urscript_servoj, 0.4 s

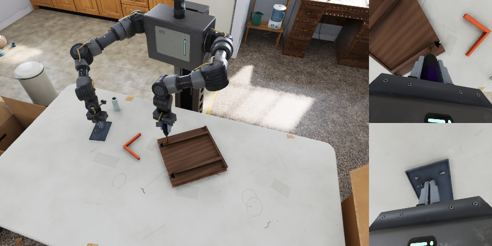R joints 76 32 -101 78 -70 -8 117, 554 -287 16, 0 0 -100, -32 95 0, 2. L joints 105 19 -115 104 -67 9 -6, 505 154 183, 0 1 -100, -1 -100 -1, 33. Torso joints 745. Base. Camera 1174 589 1166, -58 -28 -76, -45 89 1
servoj([1.3275, 0.5587, -1.7574, 1.3559, -1.2223, -0.1339, 2.0375]) # right
rq_move(250) # right
servoj([1.8304, 0.3325, -2.0099, 1.8202, -1.1773, 0.1558, -0.1126]) # left
rq_move(178) # left
set_torso([0.745])
set_base([0.000, 0.000, 0.0000])

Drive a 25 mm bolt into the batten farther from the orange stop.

servoj([1.4098, 0.5893, -1.7623, 1.4519, -1.2685, -0.0995, 2.0875]) # right
rq_move(246) # right
servoj([1.8444, 0.3403, -2.0007, 1.8319, -1.1822, 0.1659, -0.1076]) # left
rq_move(254) # left
set_base([0.000, 0.000, 0.0002])
